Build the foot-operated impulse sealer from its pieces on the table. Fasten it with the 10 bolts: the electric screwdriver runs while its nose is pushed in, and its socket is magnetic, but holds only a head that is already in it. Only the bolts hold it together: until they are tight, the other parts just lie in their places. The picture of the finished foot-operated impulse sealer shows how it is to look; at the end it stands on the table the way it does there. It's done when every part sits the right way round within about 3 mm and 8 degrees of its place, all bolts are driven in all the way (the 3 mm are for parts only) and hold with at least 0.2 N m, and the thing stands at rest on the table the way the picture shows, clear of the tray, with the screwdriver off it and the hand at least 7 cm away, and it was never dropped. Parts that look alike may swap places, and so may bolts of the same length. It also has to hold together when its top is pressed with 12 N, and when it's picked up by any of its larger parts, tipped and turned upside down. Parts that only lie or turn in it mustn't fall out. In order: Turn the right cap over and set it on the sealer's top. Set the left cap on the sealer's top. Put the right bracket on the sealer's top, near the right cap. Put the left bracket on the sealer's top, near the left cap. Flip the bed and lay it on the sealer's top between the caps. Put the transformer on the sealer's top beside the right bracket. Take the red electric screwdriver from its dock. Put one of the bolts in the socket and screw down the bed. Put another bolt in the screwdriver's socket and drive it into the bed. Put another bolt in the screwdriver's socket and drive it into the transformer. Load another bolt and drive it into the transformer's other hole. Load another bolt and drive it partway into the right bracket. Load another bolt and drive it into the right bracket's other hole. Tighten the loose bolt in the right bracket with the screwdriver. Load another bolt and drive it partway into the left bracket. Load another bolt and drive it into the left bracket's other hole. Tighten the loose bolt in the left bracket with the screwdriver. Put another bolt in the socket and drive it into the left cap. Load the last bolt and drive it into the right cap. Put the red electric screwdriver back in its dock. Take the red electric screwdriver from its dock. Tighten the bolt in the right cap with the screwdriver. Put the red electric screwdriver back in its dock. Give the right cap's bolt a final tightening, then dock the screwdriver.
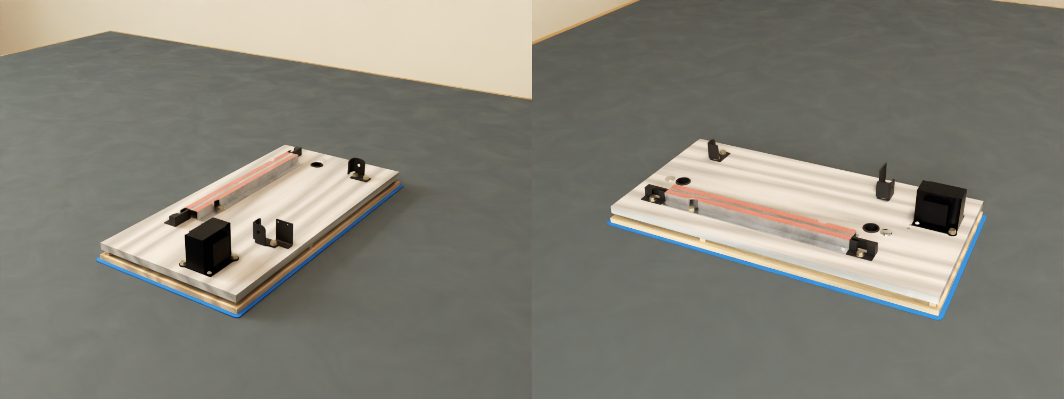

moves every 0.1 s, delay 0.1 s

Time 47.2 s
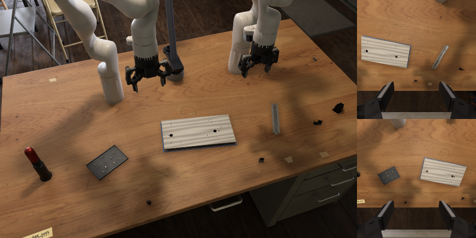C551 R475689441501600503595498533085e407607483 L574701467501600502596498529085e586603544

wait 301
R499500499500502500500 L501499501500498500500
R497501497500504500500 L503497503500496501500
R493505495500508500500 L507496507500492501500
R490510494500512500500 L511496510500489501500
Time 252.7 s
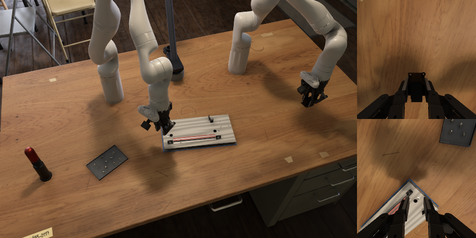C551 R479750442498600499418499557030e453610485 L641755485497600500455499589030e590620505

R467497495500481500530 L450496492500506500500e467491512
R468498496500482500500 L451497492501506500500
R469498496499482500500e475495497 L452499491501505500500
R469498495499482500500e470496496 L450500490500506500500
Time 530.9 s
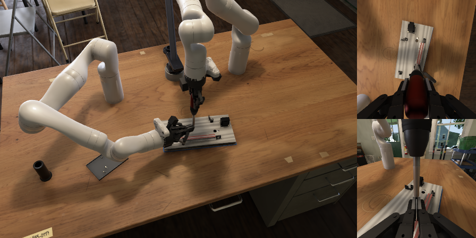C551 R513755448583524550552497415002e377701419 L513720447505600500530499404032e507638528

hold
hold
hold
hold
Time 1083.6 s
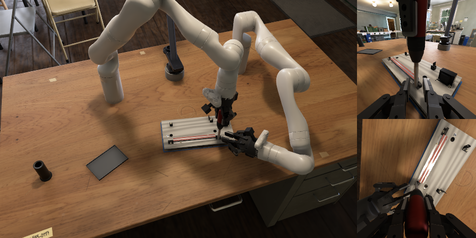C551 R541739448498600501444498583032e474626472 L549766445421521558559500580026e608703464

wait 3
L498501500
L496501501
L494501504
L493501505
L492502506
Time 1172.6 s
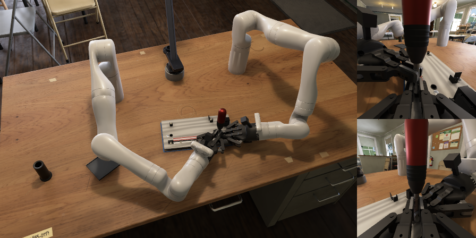C551 R542760446555506583583497445009e430741416 L542769449402521507507500600009e630678478

hold
hold
hold
hold
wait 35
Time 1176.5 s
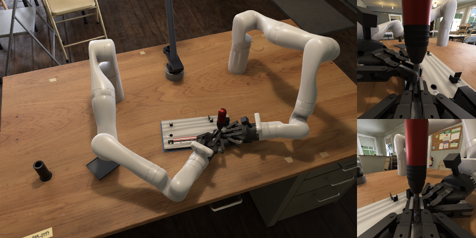C551 R542760446555506583583497445009e430741416 L542769449402521507507500600009e630678478

hold
hold
hold
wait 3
R500501500500501500500 L501500501500502500500
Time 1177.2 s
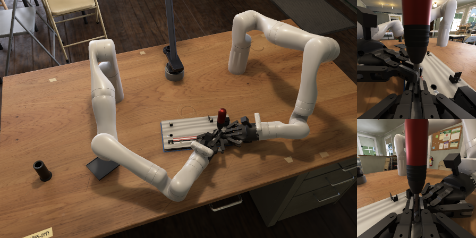C551 R542760446555506583583497445009e430741416 L542769449402521507507500600009e630678478

R500501501500503500500 L501500501500504500500
R500501500500505500500 L501500500500505500500
R500502500500506500500 L501500500500506500500
R500502500500508500500 L501500500500507500500
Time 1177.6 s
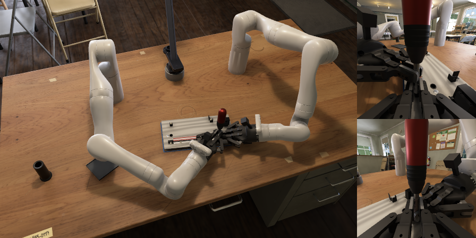C551 R542760446560506580580497441009e426742416 L542769449403521513513500599009e629680476

R500502501500509500500 L501500500500509500500
R500502501500509500500 L501500500500509500500
R500502500500509500500 L501500500500509500500
R500502500500509500500e477510506 L501500500500509500500
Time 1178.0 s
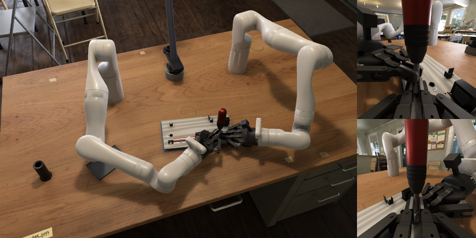C551 R542760446570506571572497430010e415745417 L542769449405521525526501597009e624683473

R500501500500509500500 L501500500500509500500
R500501500500509500500 L500500500500509499500
R499500500500509500500 L500500500500509500500
R499500500499509500500e478498503 L500500500500509500500
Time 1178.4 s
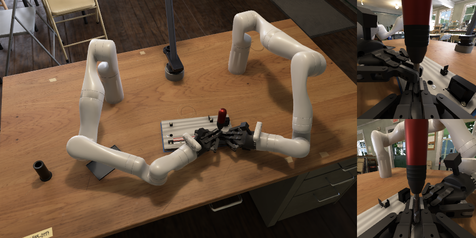C551 R542760446579506561562498421009e406748420 L543769449410521538539501592010e619688469

R499500500499509500500 L500500500500509500500
R499501499500509500500e480497503 L500500500500509500500
R499501499500509500500 L500500499501509500500
R499501499500509501500 L500500499501509500500
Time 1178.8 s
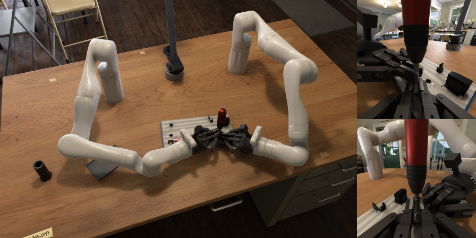C551 R542760446587506550550497413009e397749421 L543769449416521550551500586009e613694466

R499501499500508500500 L500500499500508500500
R499501499499505500500 L500500500500505500500
hold
L500500500500500500500
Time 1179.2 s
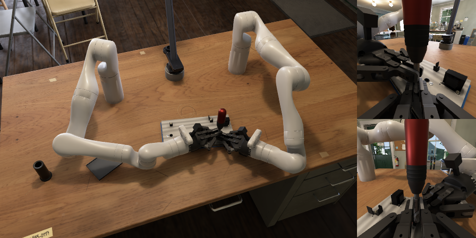C551 R542760446591506541541497409010e391749423 L543769449421521558559500580009e607701464

hold
hold
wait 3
R499501499500497501500 L500500500500497500500
R500501499500491501500e515489491 L500500500500491500500
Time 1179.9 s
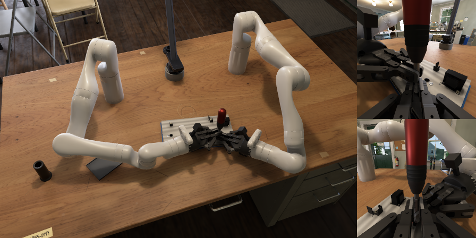C551 R542760446591506541542497409010e391749423 L543769449421521558559500581009e607701464

R500501499500486501500e526479484 L501500501500486500500
R500502499499484501500e533474482 L501500501500484500500
R501502499499483501500e538473483 L501500501500484500500
R501502499499483501500e543473485 L501500501500484500500
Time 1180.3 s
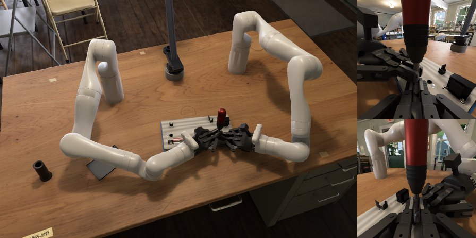C551 R542760446580506560560497420009e401743418 L543769449411521540540500591009e617691468

R501502499499484501500e545474488 L501500501500484500500
R501502499499484501500e547476492 L501500501500484500500
R501502499499485500500e549479495 L501500501500485499500
R501502500499487500500 L501500501500487499500
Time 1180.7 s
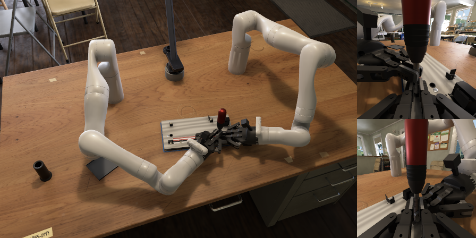C551 R542760446563506578578497437010e420733413 L542769449403520516516501599009e627682475

R501501500499492501500 Le506492506
hold
hold
R500501500
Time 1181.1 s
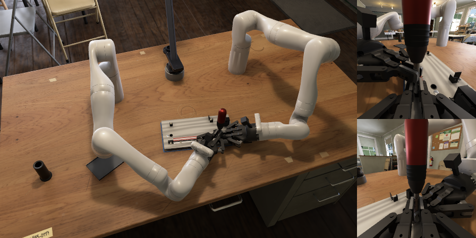C551 R542760446555506583583498445009e432730413 L542769449402521508508500600009e631679478

hold
hold
hold
hold
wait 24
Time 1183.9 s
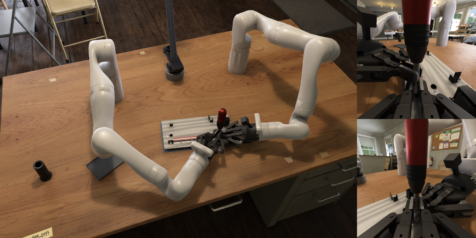C551 R542760446555506583583497445009e432730413 L542769449403521508508500600009e631679478

hold
hold
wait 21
R500501500500500500515
R500501500500500500503
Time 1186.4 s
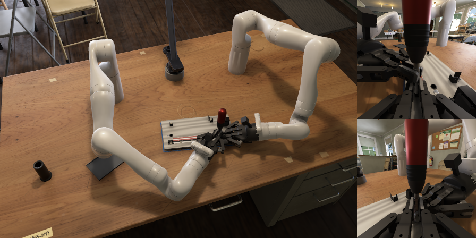C551 R542760446555506583583497445009e432730413 L542769449403521508508500600009e631679478

R500501500500500500510
R501501498
R500500498
hold
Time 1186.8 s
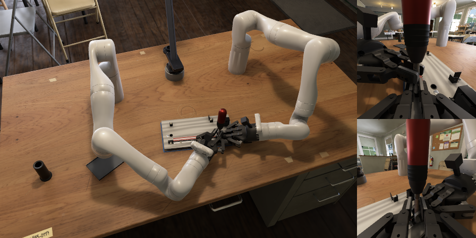C551 R542760446555506583584497445019e432730413 L542769449402521508508500600009e631679478

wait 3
R499499496
R498499493499501500506
R494498488
R491497485499500501510
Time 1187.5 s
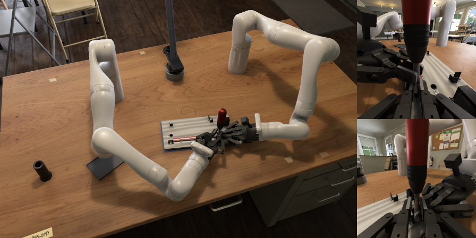C551 R542760445555506583583497445019e432729413 L542769449403521508508500600009e631679478

R490495484497499502500
R490494483494500504504
R491492485490500506500
R493490489487500508504
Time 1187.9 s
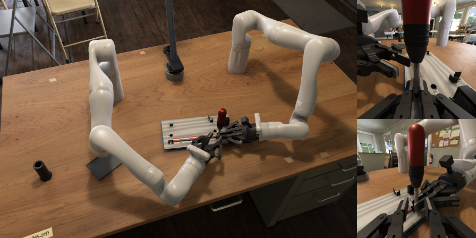C551 R538758438555512583583497445033e430725411 L542769449403521508508500600009e631679478

R496487493486500509500
R496488493484500509504
R497487494484500509500
R497487496484500510504
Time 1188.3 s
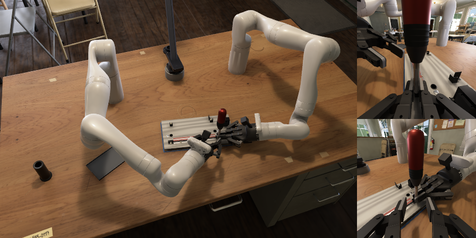C551 R536754435552535578584497445040e428706410 L542769449403521508508500600009e631679478

R497489497484500510500
R498488497483500510504
R498488497483500510500
R499488498484499510503
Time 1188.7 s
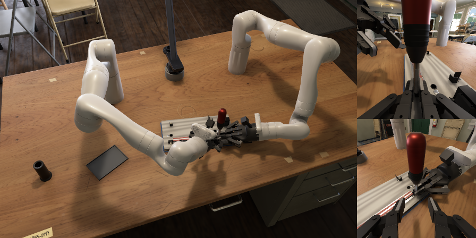C551 R534749433545559566584496446048e429684412 L542769449403521508508500600009e631679478

R499489499484499510500
R499489500484500510504
R500488500484500510500
R500489501484500510504
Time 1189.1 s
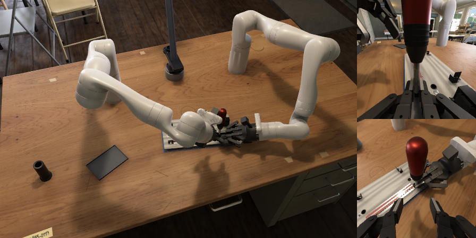C551 R534744432535579550585496447054e435664419 L542769449403521508508500600009e631679478

R501490502484500510500
R502491502483500510504
R502491502483500510500
R503491503484500510500
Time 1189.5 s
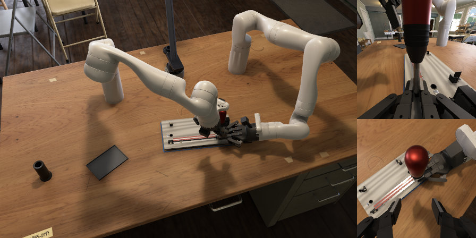C551 R534741432521593530585497448062e444648430 L542769449403521508508500600009e631679478

R502493503485500509500
R503494506486500508500
R505496508488500507500
R507500512492499505500
